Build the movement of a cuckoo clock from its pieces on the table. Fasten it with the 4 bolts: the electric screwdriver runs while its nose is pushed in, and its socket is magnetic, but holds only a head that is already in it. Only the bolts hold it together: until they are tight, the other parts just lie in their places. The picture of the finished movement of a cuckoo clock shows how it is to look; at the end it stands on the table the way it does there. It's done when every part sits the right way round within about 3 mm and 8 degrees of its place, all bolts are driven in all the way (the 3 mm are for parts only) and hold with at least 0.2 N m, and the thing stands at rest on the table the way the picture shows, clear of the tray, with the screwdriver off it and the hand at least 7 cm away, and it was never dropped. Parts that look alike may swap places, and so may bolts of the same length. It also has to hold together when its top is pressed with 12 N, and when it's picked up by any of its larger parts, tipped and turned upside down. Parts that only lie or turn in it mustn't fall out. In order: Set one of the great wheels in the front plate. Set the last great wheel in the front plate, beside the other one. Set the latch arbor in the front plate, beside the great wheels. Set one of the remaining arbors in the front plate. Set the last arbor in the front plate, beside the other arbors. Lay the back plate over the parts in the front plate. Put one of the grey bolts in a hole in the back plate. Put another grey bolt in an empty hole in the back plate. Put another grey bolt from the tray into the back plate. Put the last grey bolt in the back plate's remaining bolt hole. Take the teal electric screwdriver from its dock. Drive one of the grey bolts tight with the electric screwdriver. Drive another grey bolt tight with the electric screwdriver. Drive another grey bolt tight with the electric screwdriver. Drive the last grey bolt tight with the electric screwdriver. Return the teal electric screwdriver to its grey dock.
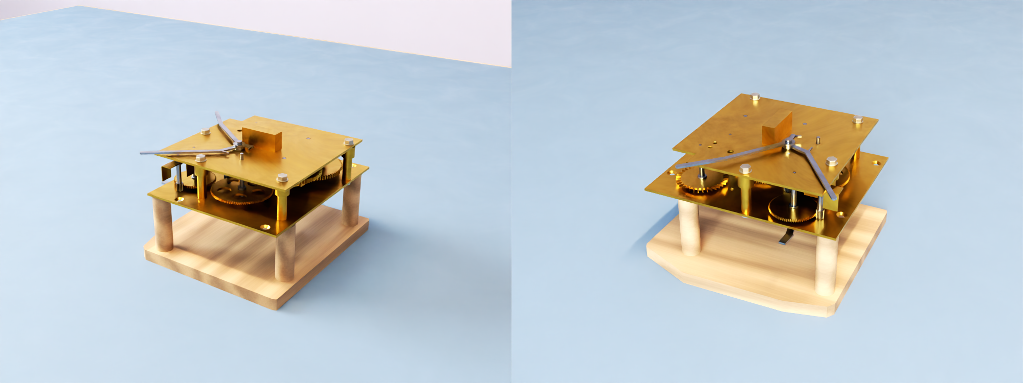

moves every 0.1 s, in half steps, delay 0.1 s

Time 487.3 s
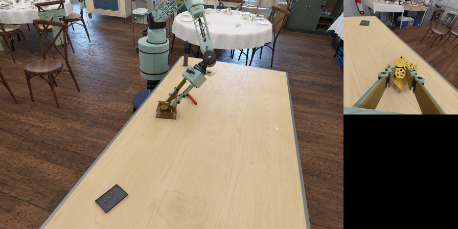C536 R504692547435568466451497587039e526552654

R500498500499500498500
hold
hold
hold
hold
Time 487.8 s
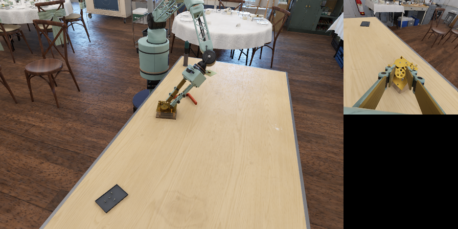C536 R504692547435568466451498587039e526552654

hold
hold
hold
hold
R498498501500500497500
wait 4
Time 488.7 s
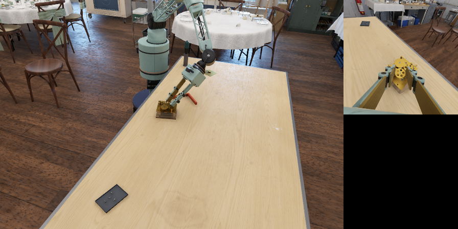C536 R504692547436569466451498587039e525551654

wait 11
R500504500
R500506500
R500506500
hold
